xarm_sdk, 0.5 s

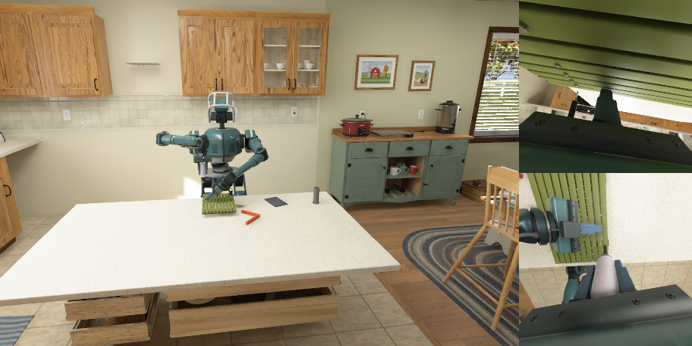R 451 -148 969, 0 0 -100, 17 -98 0, 33. L 506 -126 811, -10 -74 -67, 99 -14 0, 0. Base. Camera 2499 -86 1568, -95 14 -29, 15 99 0
right.set_servo_cartesian([450.8, -147.8, 969.1, 179.8, -0.2, 9.9])
right.set_gripper_position(256)
left.set_servo_cartesian([505.7, -126.2, 810.6, -179.8, 48.2, 82.2])
left.set_gripper_position(0)
base.move(0.0, 0.0, 0.0)

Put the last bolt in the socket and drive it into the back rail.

right.set_servo_cartesian([451.4, -148.3, 963.4, 179.9, -0.2, 9.9])
right.set_gripper_position(11)
left.set_servo_cartesian([505.4, -125.8, 808.6, -179.7, 48.0, 82.3])
